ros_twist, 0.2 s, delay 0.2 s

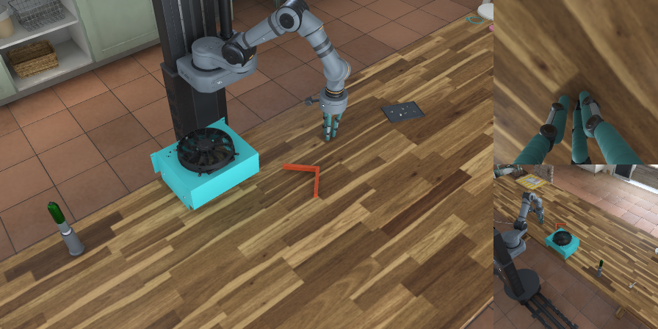R 568 198 16, 0 0 -100, -100 -2 0, 20. Base. Camera 1433 -791 1205, -57 39 -72, 60 80 -4

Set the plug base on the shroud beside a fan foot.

twist: {linear: {x: -0.001, y: 0.001, z: 0.010}, angular: {x: 0.00, y: 0.00, z: 0.00}}
gripper: {position: 0.010}
cmd_vel: {linear: {x: 0.000, y: 0.000}, angular: {z: 0.00}}
